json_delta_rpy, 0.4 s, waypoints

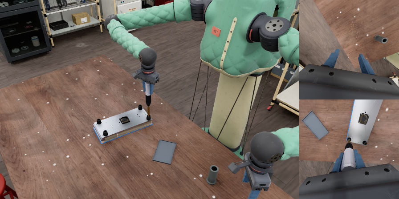R 589 -90 244, 0 1 -100, 28 -96 -1, 29. L 699 609 293, 0 0 -100, -64 -77 0, 60. Base. Camera 1261 790 1061, -48 -62 -62, -79 61 0

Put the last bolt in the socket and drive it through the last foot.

{"right": {"position": {"x": -1.0, "y": -0.4, "z": -5.6}, "grip": 0.17}, "left": {"position": {"x": -0.3, "y": -0.3, "z": -0.1}}, "base": {"forward": 0.0, "left": 0.4, "turn_left": 0.0}}
